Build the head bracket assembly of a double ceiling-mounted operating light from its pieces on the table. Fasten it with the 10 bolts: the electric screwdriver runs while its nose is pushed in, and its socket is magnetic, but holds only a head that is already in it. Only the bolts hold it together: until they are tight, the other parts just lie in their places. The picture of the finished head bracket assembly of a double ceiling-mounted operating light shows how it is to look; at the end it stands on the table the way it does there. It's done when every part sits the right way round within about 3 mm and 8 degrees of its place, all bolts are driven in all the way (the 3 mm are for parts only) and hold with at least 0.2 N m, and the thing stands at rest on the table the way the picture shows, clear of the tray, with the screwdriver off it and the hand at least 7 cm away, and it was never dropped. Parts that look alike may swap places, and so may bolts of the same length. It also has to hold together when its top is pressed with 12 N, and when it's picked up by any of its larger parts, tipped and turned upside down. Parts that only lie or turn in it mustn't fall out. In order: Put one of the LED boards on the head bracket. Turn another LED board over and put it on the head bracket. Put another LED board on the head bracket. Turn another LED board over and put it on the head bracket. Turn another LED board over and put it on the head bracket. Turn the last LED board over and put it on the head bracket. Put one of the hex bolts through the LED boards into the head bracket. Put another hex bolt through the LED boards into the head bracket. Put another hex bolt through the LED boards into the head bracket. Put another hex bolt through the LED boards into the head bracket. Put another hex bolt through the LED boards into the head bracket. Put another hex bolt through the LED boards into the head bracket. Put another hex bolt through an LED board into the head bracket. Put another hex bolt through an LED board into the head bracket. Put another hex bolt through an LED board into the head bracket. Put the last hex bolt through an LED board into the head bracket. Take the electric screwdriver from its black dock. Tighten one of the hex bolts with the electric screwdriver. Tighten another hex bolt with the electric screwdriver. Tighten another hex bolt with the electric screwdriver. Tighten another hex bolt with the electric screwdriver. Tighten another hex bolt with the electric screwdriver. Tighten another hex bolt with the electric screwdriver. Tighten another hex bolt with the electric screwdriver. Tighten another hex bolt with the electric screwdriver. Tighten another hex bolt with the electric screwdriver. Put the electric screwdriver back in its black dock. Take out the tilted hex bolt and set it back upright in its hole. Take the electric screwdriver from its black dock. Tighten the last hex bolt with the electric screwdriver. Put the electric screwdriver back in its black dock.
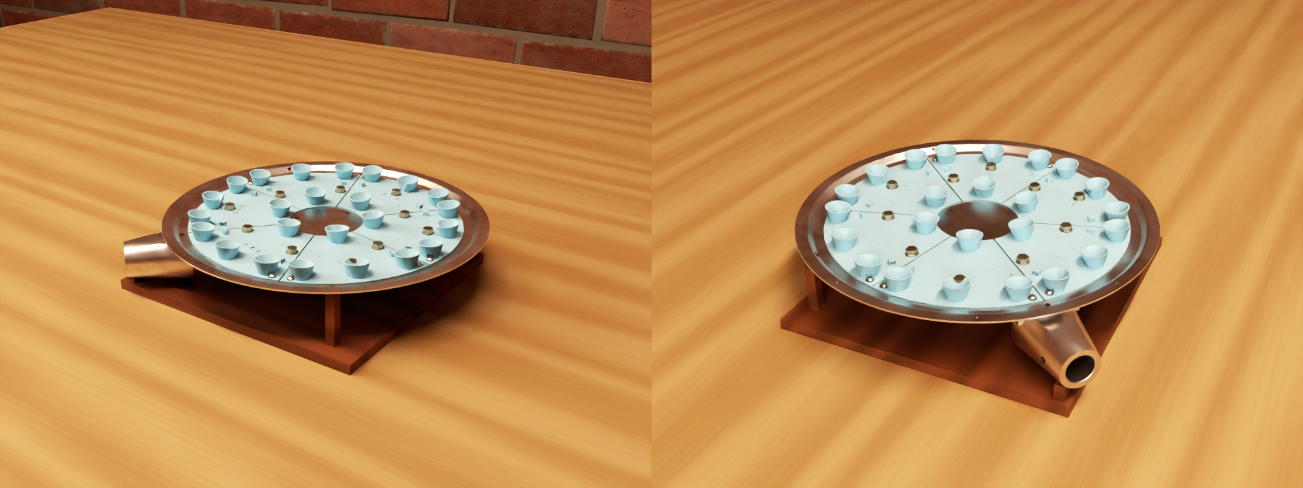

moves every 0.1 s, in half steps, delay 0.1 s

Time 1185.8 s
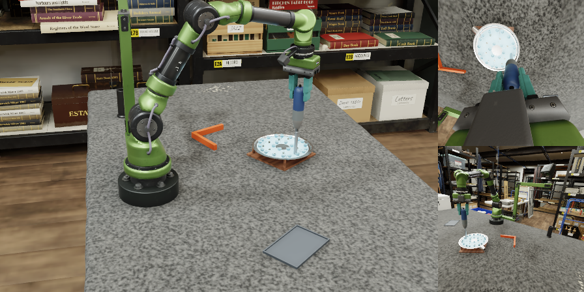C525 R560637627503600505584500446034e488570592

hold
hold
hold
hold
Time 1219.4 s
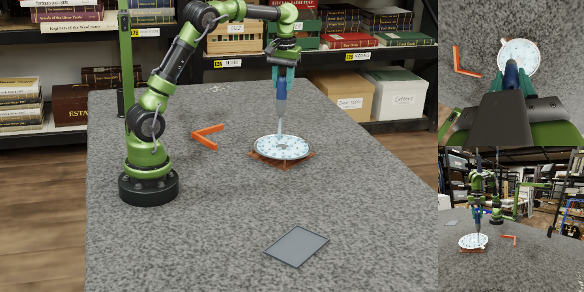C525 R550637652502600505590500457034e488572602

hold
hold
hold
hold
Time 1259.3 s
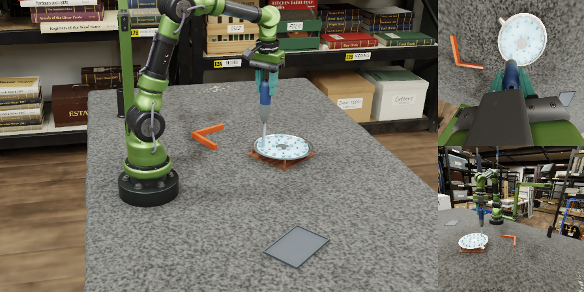C525 R537637640503600504584500446034e473563594

hold
hold
hold
hold
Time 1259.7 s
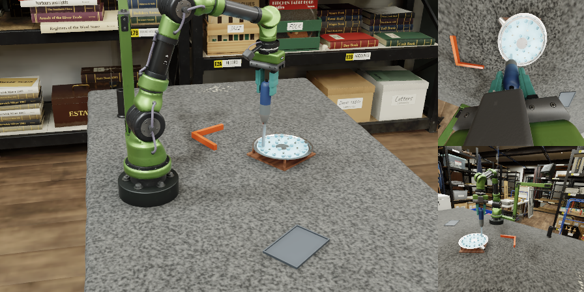C525 R537637640503600504584500446034e473563594

hold
hold
hold
hold
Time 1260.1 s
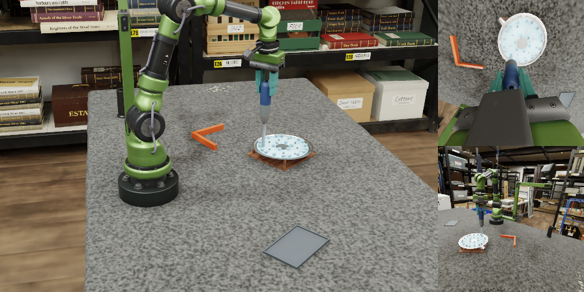C525 R537637640503600504584500446034e473563594

hold
hold
hold
hold
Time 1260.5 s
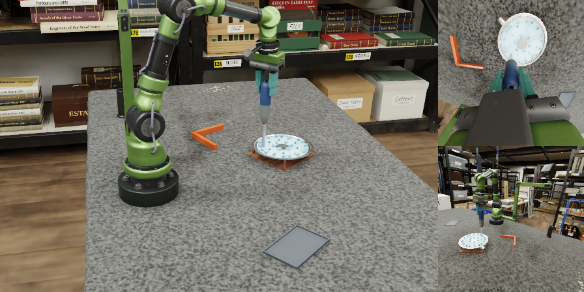C525 R537637640503600504584500446034e473563594

hold
hold
hold
hold
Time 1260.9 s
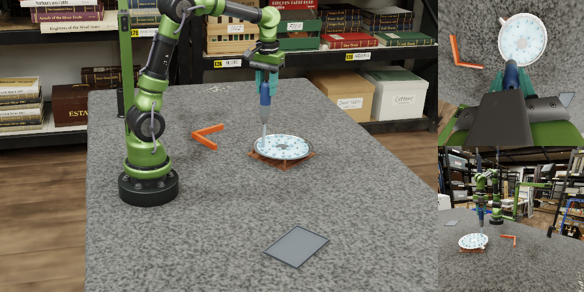C525 R537637640503600504584500446034e473563594

hold
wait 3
R500504500
R500500500
R500500500
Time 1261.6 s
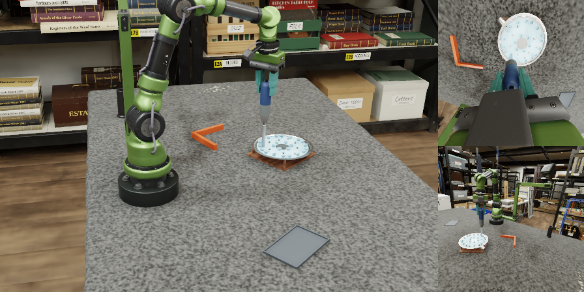C525 R537637640503600504584500446034e473563594

R498500501
hold
hold
hold
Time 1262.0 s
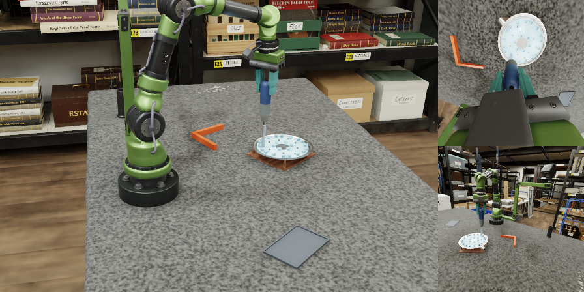C525 R537637640503600504584500446034e472563594

hold
hold
hold
hold
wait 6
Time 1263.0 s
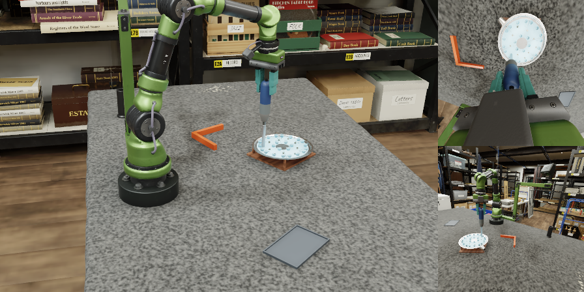C525 R537637640503600504584500446034e472563594

hold
hold
hold
hold
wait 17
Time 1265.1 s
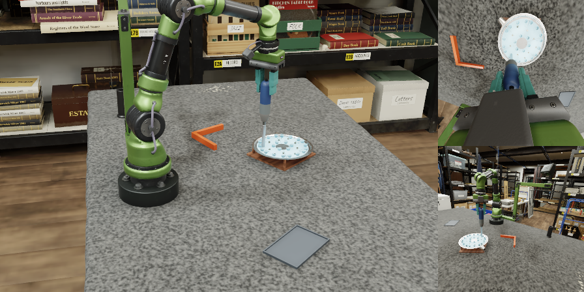C525 R537637640503600504584500446034e472563594

hold
hold
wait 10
R500502500501500502500
R507502497502500506500
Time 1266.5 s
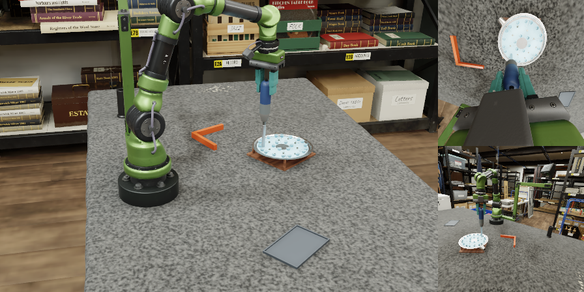C525 R537636640503600504584500446034e472563594

R515502494504500509500
R522502491506502515500
R528504489507502519500
R529504486507502519500
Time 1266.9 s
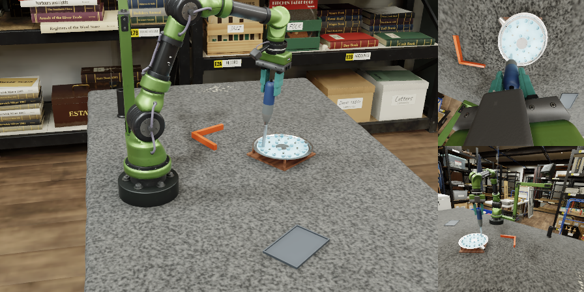C525 R540637639494600507583509445034e477565594

R527506487507500519500
R529508486507500519500
R529510486508500520500
R529510486507500519500
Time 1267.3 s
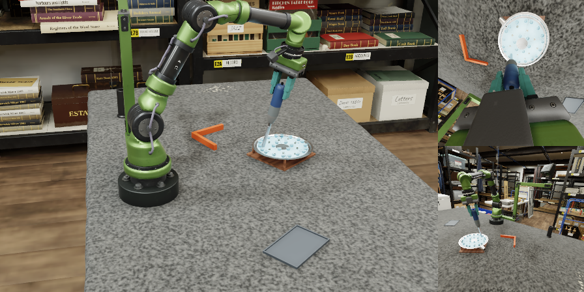C525 R547638636480597513581524446034e487570595

R528512489507500519500
R527512487507500519500
R525514488509500518500
R522512489508500516500
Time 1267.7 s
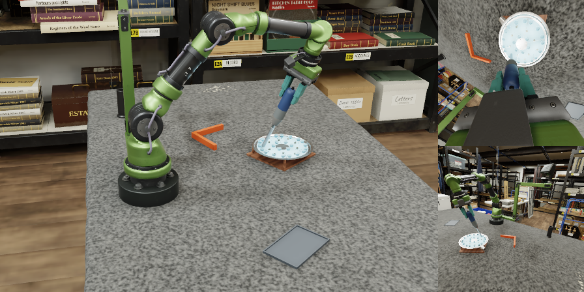C525 R553640633467592519576538448034e499577595

R519510493505500513500
R512502497503500507500
R506494498
R500480504499500496500
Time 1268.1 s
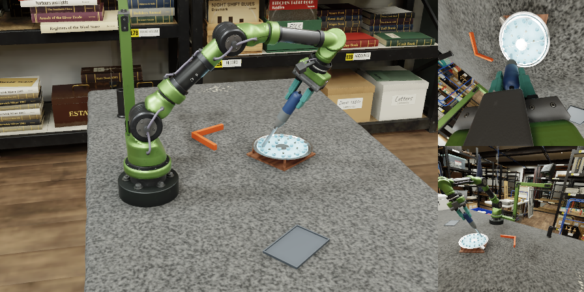C525 R556641632459589522573546450034e506584594

R496472510496500491500
R484468526493500481500
R474468538490500474500
R468472545488500470500
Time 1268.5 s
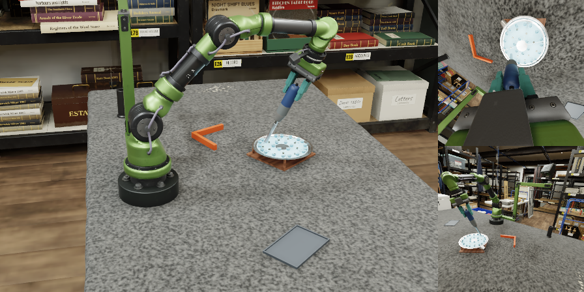C525 R554636635469593518577536448034e502580595

R468478545488500470500
R466484546486500469500
R468488545488500470500
R474496536490500476500
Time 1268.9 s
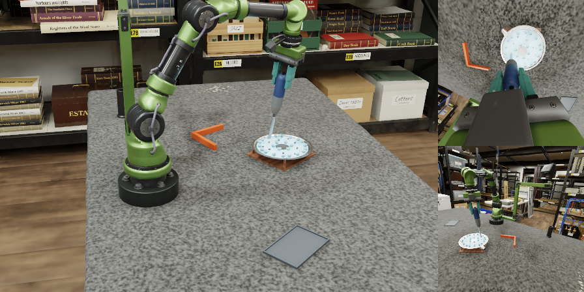C525 R547632645493599508583511445034e487570599

R482504524493498483500
R490504513
R495500504499500498500
hold
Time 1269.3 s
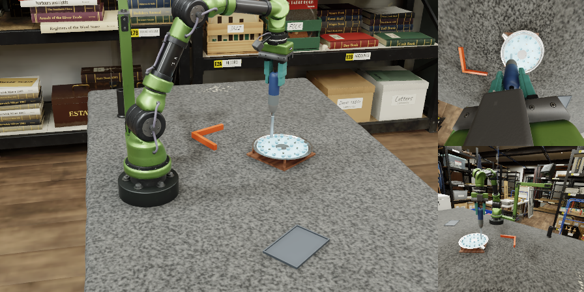C525 R544633650503600505584500446034e481568600

hold
Re507502491
hold
hold
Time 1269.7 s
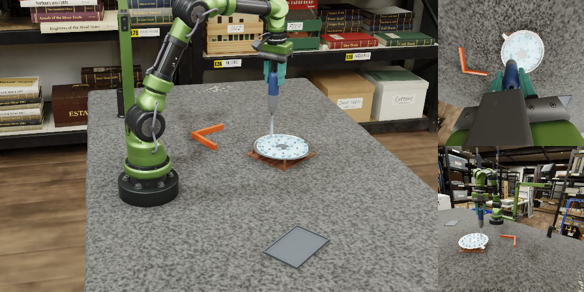C525 R544633650503600504584500446034e481568599

hold
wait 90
R497500497
R492504490
R490506487497500499500
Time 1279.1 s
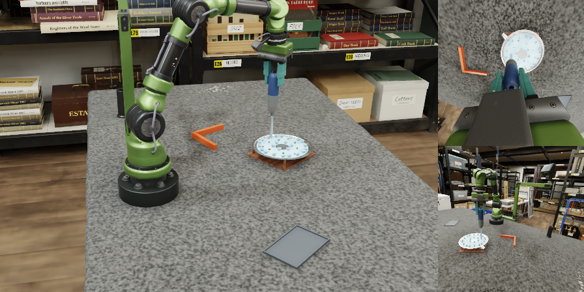C525 R543633649503600504584500446034e481567599

R491504488
hold
hold
R500498500
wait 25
R500500500
R500500500500502500500
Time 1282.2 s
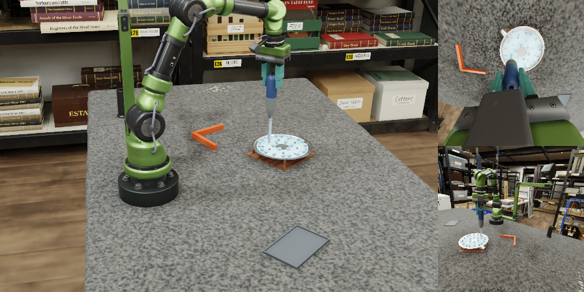C525 R542634648504600503584499446034e479566598

hold
hold
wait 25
R499498498
R499498496502502499500
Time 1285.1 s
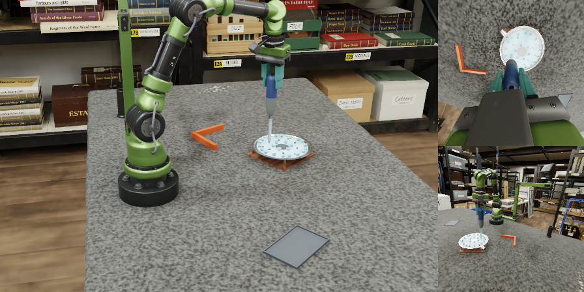C525 R542634648504600503583499445034e479566598

hold
hold
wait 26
R500500500
R500502500
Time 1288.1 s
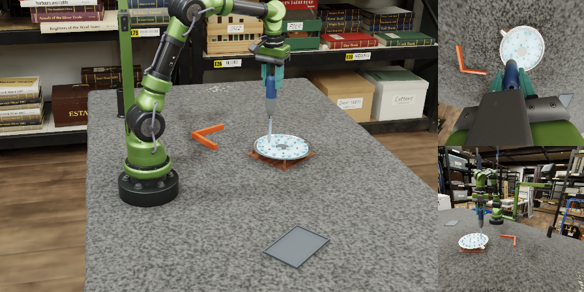C525 R542634647504600504583499444034e479566597

R500504500
R500504500
R499502498
R499502498
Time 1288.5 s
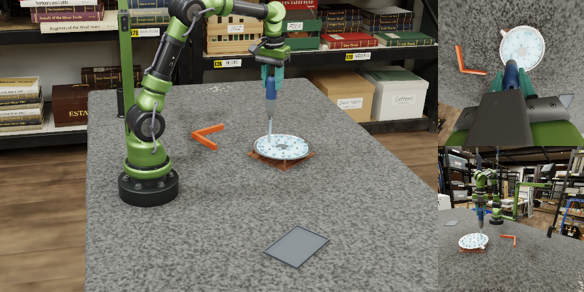C525 R542635647504600504583499444034e479566597

hold
R500502500
hold
hold
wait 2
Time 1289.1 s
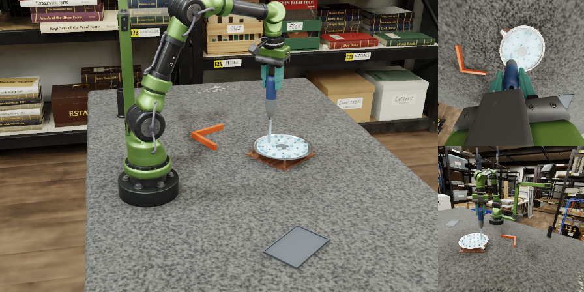C525 R542635647504600504583499444034e479566597

hold
hold
hold
hold
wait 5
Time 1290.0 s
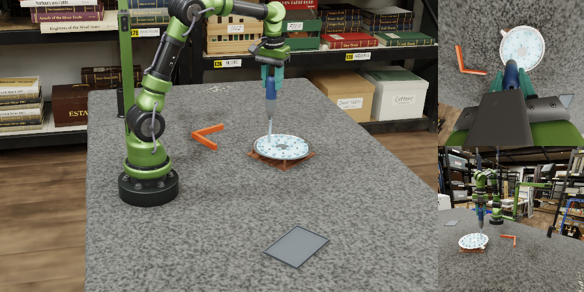C525 R542635647504600504583499444034e479566597

hold
hold
hold
hold
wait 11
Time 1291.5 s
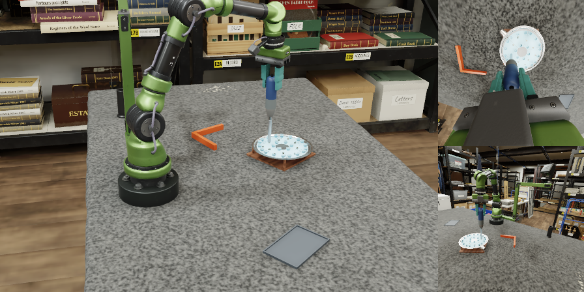C525 R542635647504600504583499444034e479566597

R501502497503500501500
hold
hold
hold
hold
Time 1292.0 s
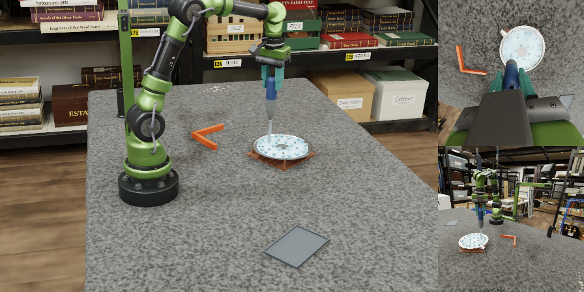C525 R542635647504600505583500444034e479566597

hold
hold
R500502500
hold
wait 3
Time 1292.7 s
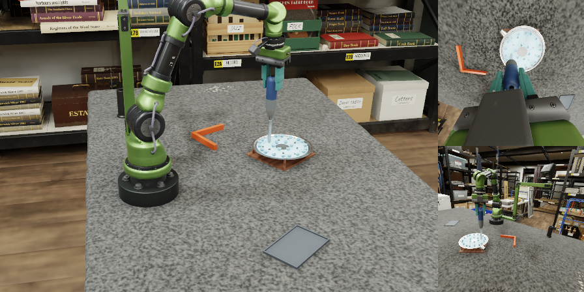C525 R542635647504600505583500444034e479566597

hold
hold
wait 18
R500504500
R500506500
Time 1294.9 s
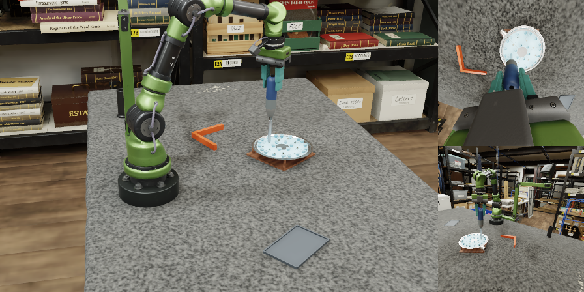C525 R542635647504600505583500444034e479566597

R500510500
R500512500
R500514500
R500514500
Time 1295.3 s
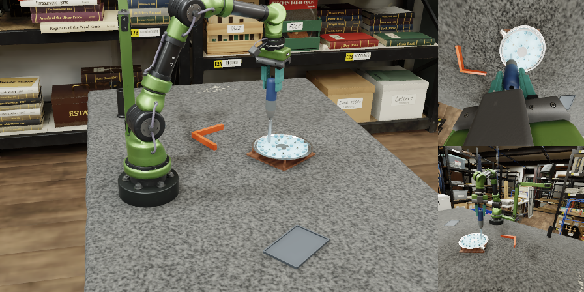C525 R542636647503600505583500444034e479566597

R500516500
hold
hold
hold
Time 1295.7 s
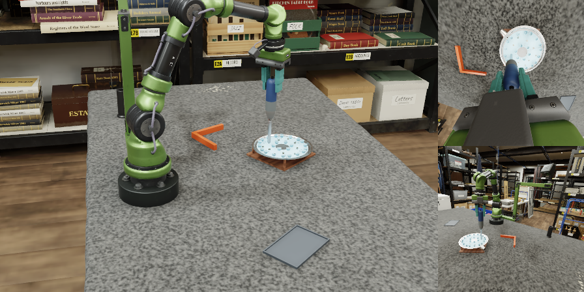C525 R542637647504600505583500444034e479566597

R500512500
hold
R500512500
hold
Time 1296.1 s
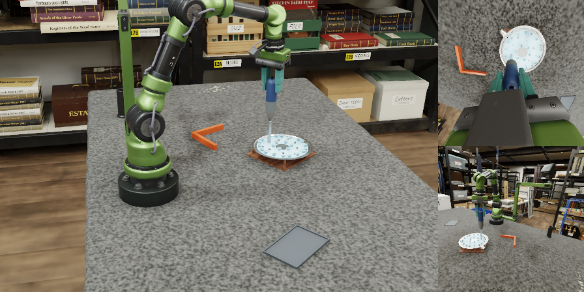C525 R542637647503600505583500444034e479566597

hold
hold
hold
hold
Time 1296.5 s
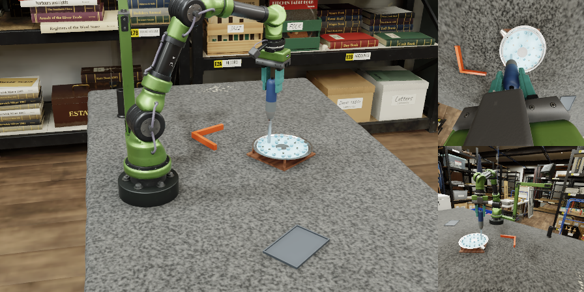C525 R542637647503600505583500444034e479566597

hold
hold
hold
hold
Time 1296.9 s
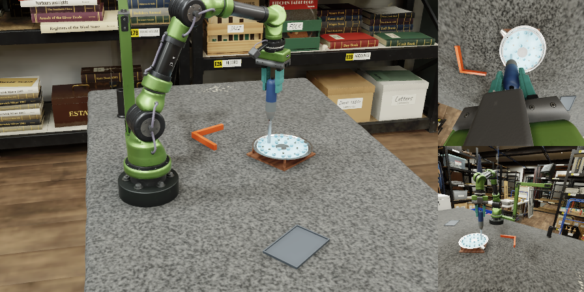C525 R542637647503600505583500444034e479566597

hold
hold
hold
hold
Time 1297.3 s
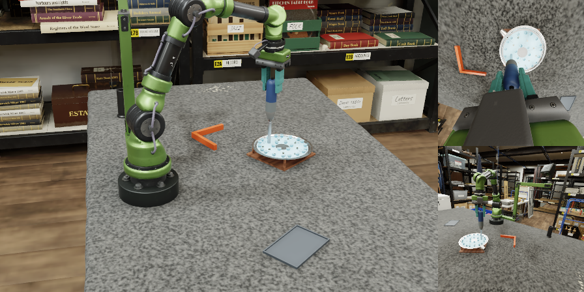C525 R542637647503600505583500444034e479566597

hold
hold
hold
hold
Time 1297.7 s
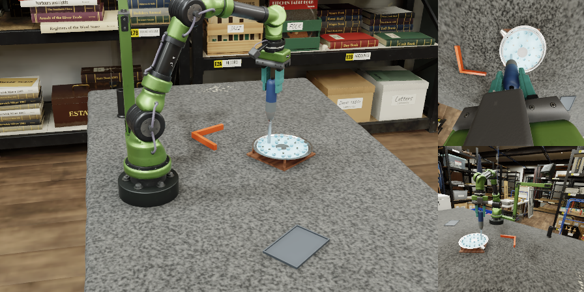C525 R542637647503600505583500444034e479566597

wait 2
R500506500
R500502500
R500500500
R500500500
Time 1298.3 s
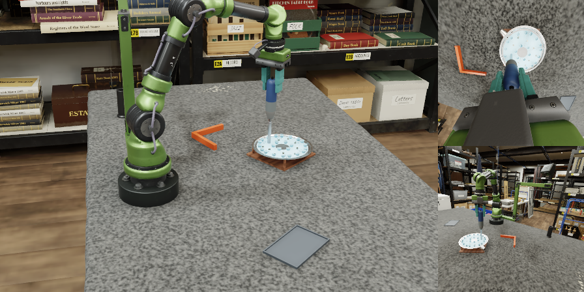C525 R542637647503600505583500444034e479566597

R500500500
hold
hold
hold
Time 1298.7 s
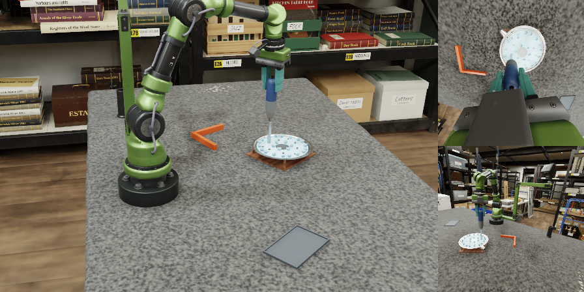C525 R542637647503600505583500444034e479566597

hold
hold
hold
hold
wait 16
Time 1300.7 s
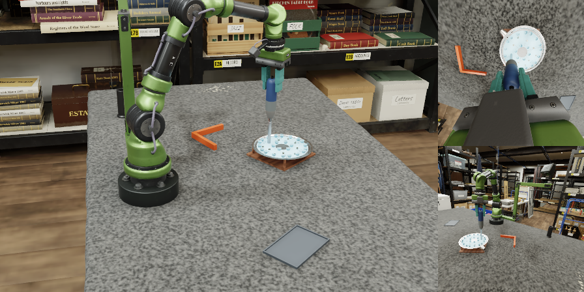C525 R542637647503600505583500444034e479566597

hold
hold
hold
hold
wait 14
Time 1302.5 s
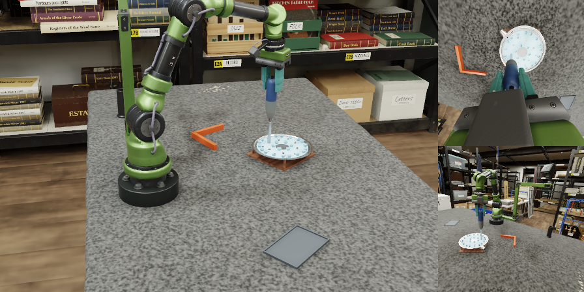C525 R542637647503600505583500444034e479566597

hold
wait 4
R502502499501500502500
R509502494504500505500
R515502490506500510500
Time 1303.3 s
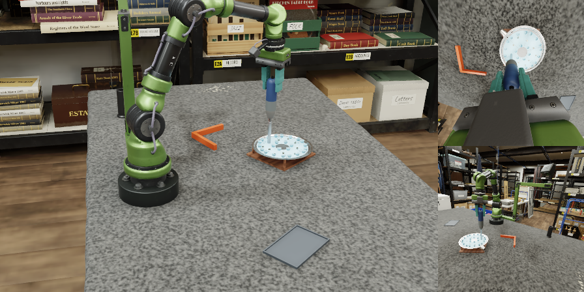C525 R542637647503600505583501444034e479566597

R523502487508500514500
R526504483511500517500
R527506481511502517500
R528508483511500517500
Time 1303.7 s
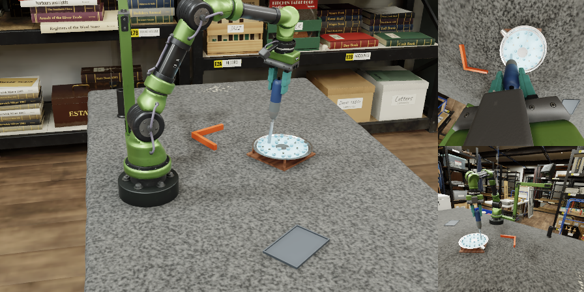C525 R547637644493599512582512445034e485569596

R528510483511500517500
R528510483511500517500
R526512483511500517500
R526514483509500518500
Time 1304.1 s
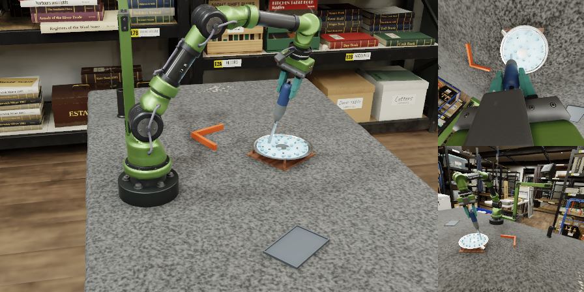C525 R552638640480596520580528446034e494574595

R526514485509500518500
R525514486508500516500
R519512488507500512500
R513508490506500509500
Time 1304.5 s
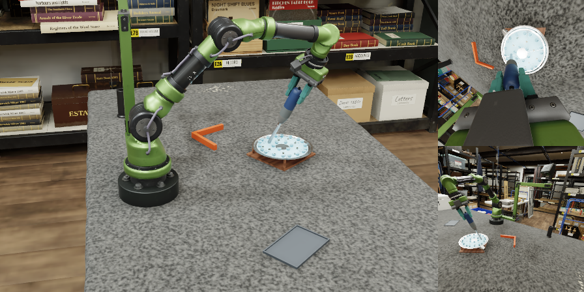C525 R558640637468590528575542449034e504582593

R509500494
R506488498
R506474504496498495500
R508464514494496490500
